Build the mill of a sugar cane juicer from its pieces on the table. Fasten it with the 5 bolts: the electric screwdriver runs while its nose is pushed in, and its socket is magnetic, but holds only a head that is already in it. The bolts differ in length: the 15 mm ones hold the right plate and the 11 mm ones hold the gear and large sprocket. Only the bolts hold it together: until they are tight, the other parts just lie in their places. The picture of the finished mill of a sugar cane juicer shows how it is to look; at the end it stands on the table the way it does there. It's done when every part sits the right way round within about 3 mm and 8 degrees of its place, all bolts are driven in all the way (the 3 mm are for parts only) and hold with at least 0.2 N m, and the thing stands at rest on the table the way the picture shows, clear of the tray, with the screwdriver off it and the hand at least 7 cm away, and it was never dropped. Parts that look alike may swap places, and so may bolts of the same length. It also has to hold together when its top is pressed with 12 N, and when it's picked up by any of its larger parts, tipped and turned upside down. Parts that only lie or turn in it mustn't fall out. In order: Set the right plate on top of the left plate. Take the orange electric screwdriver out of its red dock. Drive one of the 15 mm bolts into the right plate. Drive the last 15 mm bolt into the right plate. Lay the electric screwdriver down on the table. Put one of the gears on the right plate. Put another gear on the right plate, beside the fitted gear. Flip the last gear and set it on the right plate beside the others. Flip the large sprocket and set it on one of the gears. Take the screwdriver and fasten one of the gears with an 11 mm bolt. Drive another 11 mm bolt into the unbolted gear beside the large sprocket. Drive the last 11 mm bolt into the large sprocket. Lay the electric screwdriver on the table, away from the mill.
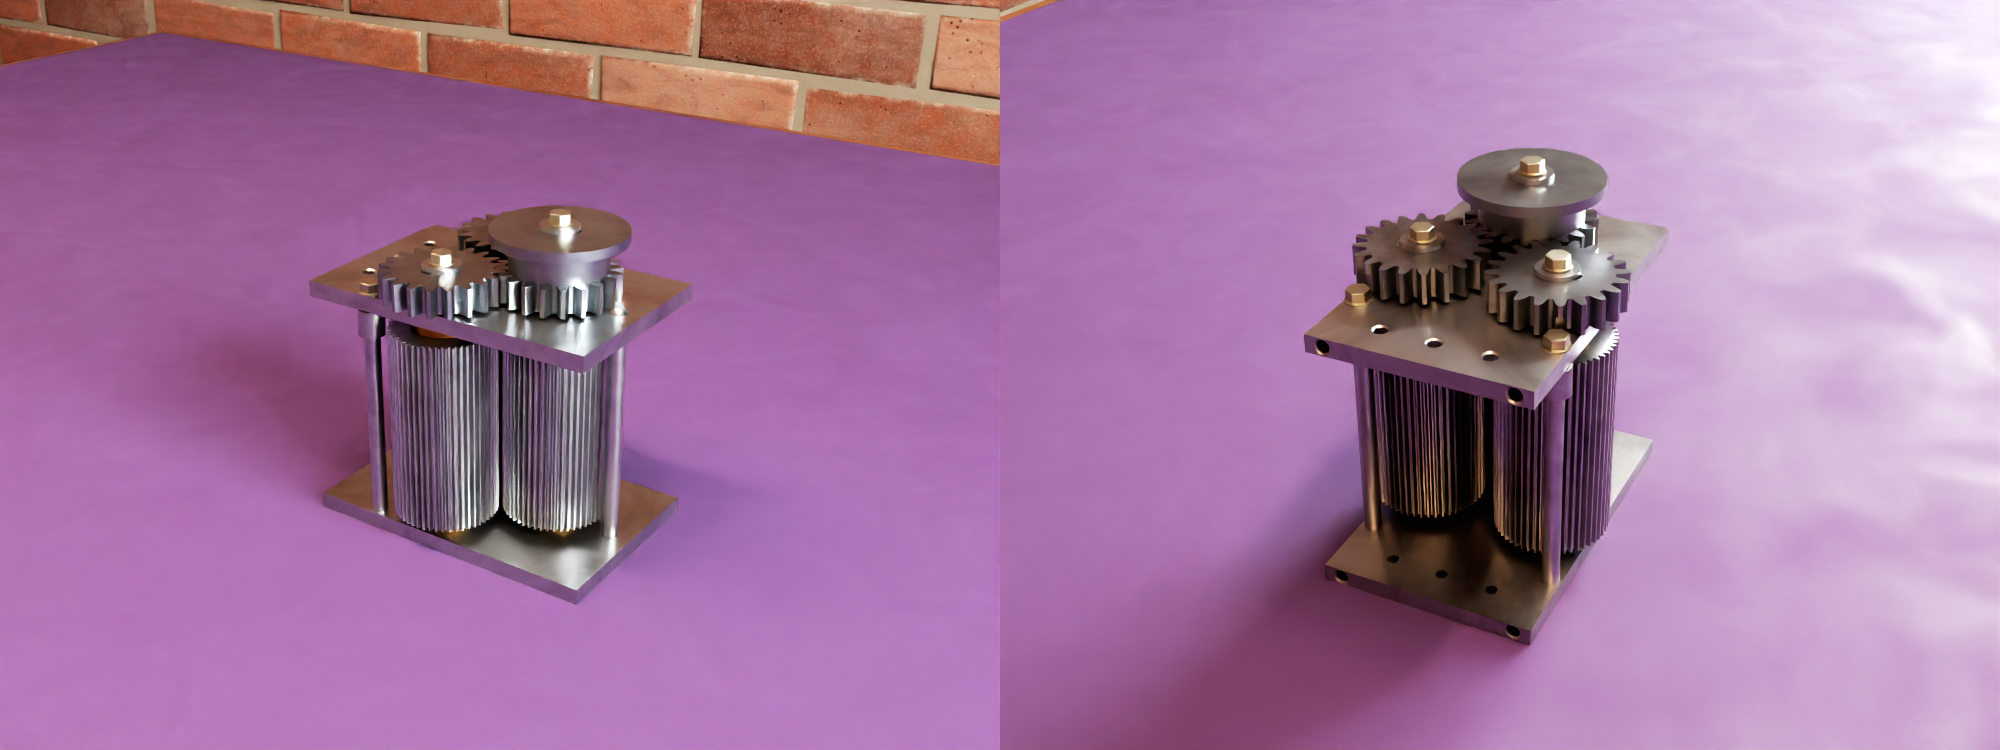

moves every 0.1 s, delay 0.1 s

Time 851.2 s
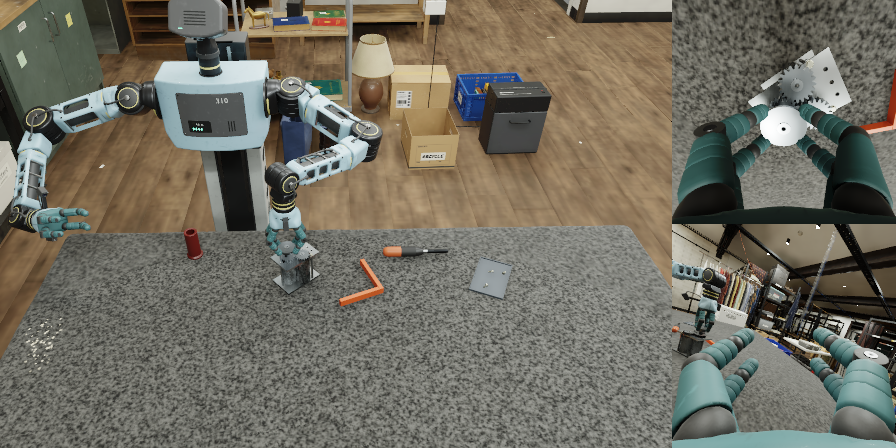C540 R328731518583470454445464425059t519462631i519537631m481537631r481463630e278711613 L461759528501600498598500519028t519522631i519478630m481478630r481522630e514709586

Li507535482m506536480r507465480
Li507535482m506536480r507465481
Li507535482m506536480r507465481
Li507535482m506536480r507465480
Li507535482m506536480r507465480
Li507535482m507536480r507465480
Li507535482m507536480r507465481
Li507535482m507536480r507465481
Li507535482m507536480r507465480
Li507535482m507536480r507465480
Li507535482m507536480r507465480
Li507535482m507536480r507465481
Li507535482m507536480r507465481
Li507535482m507536480r507465481
Li507535482m507536480r507465480
Li507535482m507536480r507465480
Li507535482m507536480r507465481
Li507535482m507536480r507465481
Li507535482m507536480r507465481
Li507535482m507536480r507465480
Li507535482m507536480r507465480
Li507535482m507536480r507465481
Li507535482m507536480r507465481
Li507535482m507536480r507465481
Li507535482m507536480r507465481
Li507535482m507536480r507465481
Li507535482m507536480r507465481
Li507535482m507536480r507465481
Li507535482m507536480r507465481
Li507535482m507536480r507465481
Li507535482m507536480r507465481
Li507535482m507536480r507465480
Li507535482m507536480r507465480
Li507535482m507536480r507465481
Li507535482m507536480r507465481
Li507535482m507536480r507465481
Li507535482m507536480r507465480
Li507535482m507536480r507465480
Li507535482m507536480r507465481
Li507535482m507536480r507465481
Li507535482m507536480r507465481
Li507535482m507536480r507465480
Li507535482m507536480r507465480
Li507535482m507536480r507465481
Li507535482m507536480r507465481
Li507535482m507536480r507465481
Li507535482m507536480r507465480
Li507535482m507536480r507465480
Li507535482m507536480r507465481
Li507535482m507536480r507465481
Li507535482m507536480r507465481
Li507535482m507535480r507465480
Li507535482m507535480r507465480
Li507535482m507536480r507465480
Li507535482m507536480r507465481
Li507535482m507536480r507465481
Li507535482m507535480r507465480
Li507535482m507535480r507465480
Li507535482m507536480r507465480
Li507535482m507536480r507465481
Li507535482m507536480r507465481
L501500501i507535482m507535480r507465480
L500501501i507535482m507535480r507465480
L500502501i507535482m507536480r507465480
L500503501i507535482m507536480r507465481
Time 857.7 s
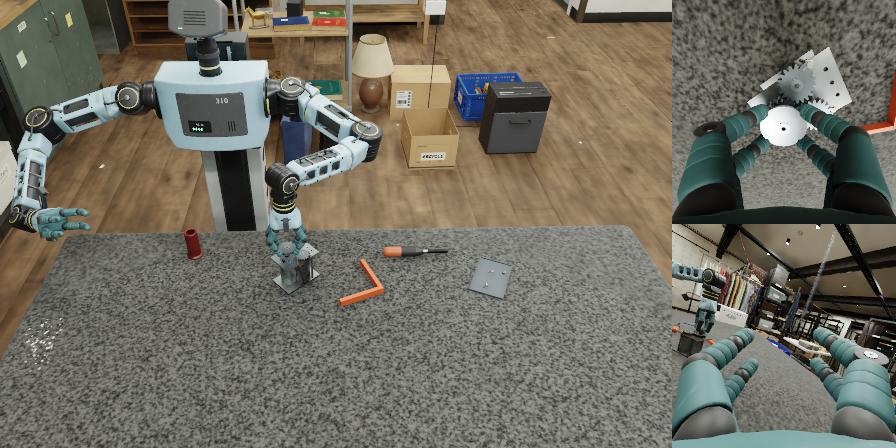C540 R328731518583470454445464425059t519462631i519537631m481537631r481463630e278711613 L461760528501600498598500519028t519522631i519478630m481478630r481522630e514709586

L501504500i507535482m507536480r507465481
L501504500i507535482m507535480r507465480
L501505500i507535482m507535480r507465480
L501505501i507535482m507535480r507465481
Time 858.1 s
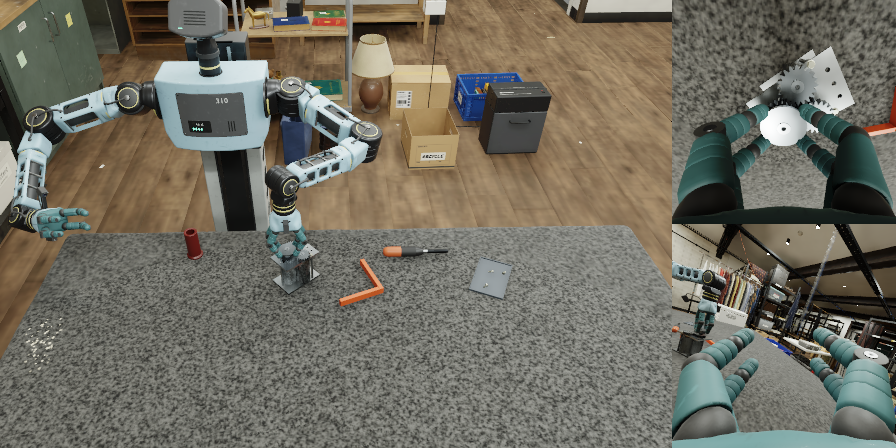C540 R328731518583470454445464425059t519462631i519537631m481537631r481463630e278711613 L461761528501600498598500519029t519522631i519477630m481478630r481521630e514710586

L501505501i507535482m507535480r507465481
Li507535482m507535481r507465481
L501502501i507535482m507535481r507465481
Li507535482m507535481r507465481
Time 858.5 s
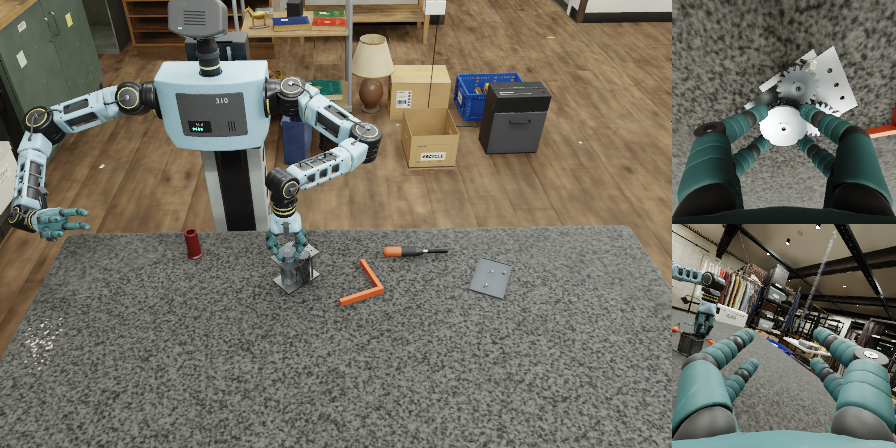C540 R328731518583470454445464425059t519462631i519537631m481537631r481463630e278711613 L461763528501600498598500519029t519522631i519477630m481478630r481521630e514710586

Li507535482m507535481r507465481
Li507535482m507535481r507465481
Li507535482m507535481r507465481
Li507535482m507535481r507465481
Li507535482m507535481r507465481
Li507535482m507535481r507465481
Li507535482m507535481r507465481
Li507535482m507535481r507465481
Li507535482m507535481r507465481
Li507535482m507535481r507465481
Li507535482m507535481r507465481
Li507535482m507535481r507465481
Lt498477491i507535482m507535481r507465481
Li507535482m507535481r507465481
Li507535482m507535481r507465481
Li507535482m507535481r507465481
Li507535482m507535481r507465481
Li507535482m507535481r507465481
Li507535482m507535481r507465481
Li507535482m507535481r507465481
Li507535482m507535481r507465481
Li507535482m507535481r507465481
Li507535482m507535481r507465481
Li507535482m507535481r507465481
Li507535482m507535481r507465481
Li507535482m507535481r507465481
Li507535482m507535481r507465481
Li507535482m507535481r507465481
Li507535482m507535481r507465481
Li507535482m507535481r507465481
Li507535482m507535481r507465481
Li507535482m507535481r507465481
Li507535482m507535481r507465481
Li507535482m507535481r507465481
Li507535482m507535481r507465481
Li507535482m507535481r507465481
Li507535482m507535481r507465481
Li507535482m507535481r507465481
Li507535482m507535481r507465481
Li507535482m507535481r507465481
Li507535482m507535481r507465481
Li507535482m507535481r507465481
Li507535482m507535481r507465481
Li507535482m507535481r507465481
Li507535482m507535481r507465481
Li507535482m507535481r507465481
Li507535482m507535481r507465481
Li507535482m507535481r507465481
Li507535482m507535481r507465481
Li507535482m507535481r507465481
Li507535482m507535481r507465481
Li507535482m507535481r507465481
Li507535482m507535481r507465481
Li507535482m507535481r507465481
Li507535482m507535481r507465481
Li507535482m507535481r507465481
Li507535482m507535481r507465481
Li507535482m507535481r507465481
Li508535482m507535481r507465481
Li508535482m507535481r507465481
Li508535482m507535481r507465481
Li508535482m507535481r507465481
Li508535482m507535481r507465481
Li508535482m507535481r507465481
L501499501500499500500i508535482m507535481r507465481
L501500501500497500500i508535482m507535481r507465481
Li508535482m507535481r507465481
